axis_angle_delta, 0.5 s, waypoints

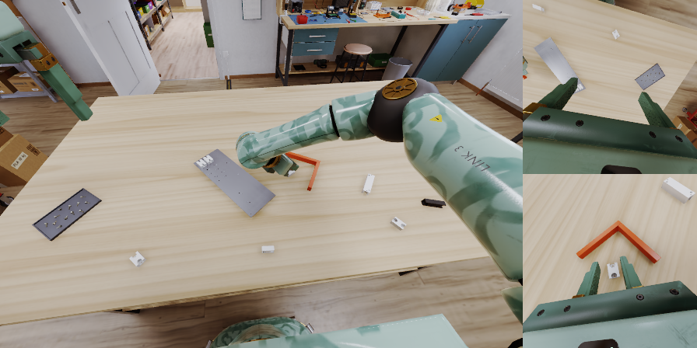R 584 -155 59, 36 -61 -70, -86 -50 -1, 37. L 460 288 362, 0 0 -100, 0 100 0, 110. Base. Camera 179 -9 520, 62 -8 -78, -12 -99 0

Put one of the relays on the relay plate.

right position: 0.2 -0.2 0.0; rotation: 0.87 0.50 0.00 30.3
left position: 0.0 0.0 0.0
